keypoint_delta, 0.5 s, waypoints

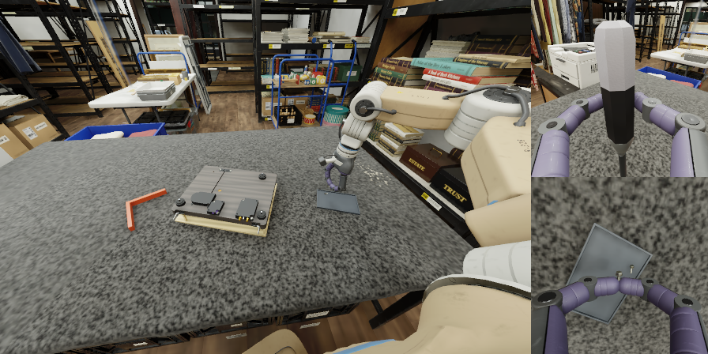R 234 431 473, -8 100 5, -23 -7 97, 0, tips 0 -8 129, 0 6 130. L -666 211 200, -75 8 66, 65 -9 75, 25, tips 0 20 145, 0 -21 146. Base. Head -28 39. Camera 1256, 0 63 77, 100 0 0

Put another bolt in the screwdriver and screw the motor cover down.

R442474489510499529485496510t500503499i500496498 L546537583509484505524491532t500470485i500544473 B500500500
